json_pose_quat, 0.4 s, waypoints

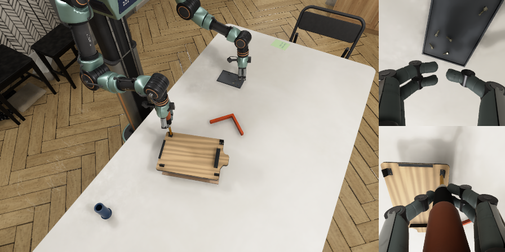R 396 -269 217, 0 7 -100, -42 91 6, 18, tips 0 -18 145, 12 16 146, -12 18 146. L 517 282 52, 15 -4 -99, -30 95 -8, 11, tips 0 15 130, 12 -14 131, -12 -13 131. Base. Camera 828 -720 1088, -32 45 -83, 86 52 -5
{"right": {"position": [0.396, -0.269, 0.217], "rotation": [0.008, -0.215, 0.976, 0.032], "gripper": 0.018, "thumb": [0.000, -0.018, 0.145], "index": [0.012, 0.016, 0.146], "middle": [-0.012, 0.018, 0.146]}, "left": {"position": [0.517, 0.282, 0.052], "rotation": [0.071, -0.155, 0.985, -0.030], "gripper": 0.011, "thumb": [0.000, 0.015, 0.130], "index": [0.012, -0.014, 0.131], "middle": [-0.012, -0.013, 0.131]}, "base": [0.000, 0.000, 0.000]}

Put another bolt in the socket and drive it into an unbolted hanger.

{"right": {"position": [0.396, -0.269, 0.211], "rotation": [0.013, -0.211, 0.977, 0.035], "gripper": 0.004, "thumb": [0.000, 0.013, 0.129], "index": [0.012, -0.008, 0.134], "middle": [-0.012, -0.009, 0.133]}, "left": {"rotation": [0.071, -0.157, 0.985, -0.030], "gripper": 0.012}}
